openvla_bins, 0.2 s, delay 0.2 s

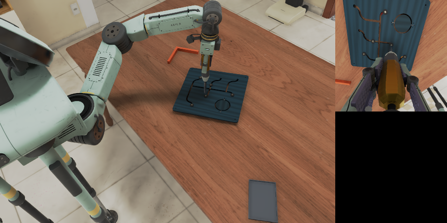R 158 -192 1199, 0 63 78, -21 76 -61, 33. Base. Camera 1014, -11 -64 -76

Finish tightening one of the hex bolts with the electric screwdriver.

128 128 128 128 128 128 0 128 128 128
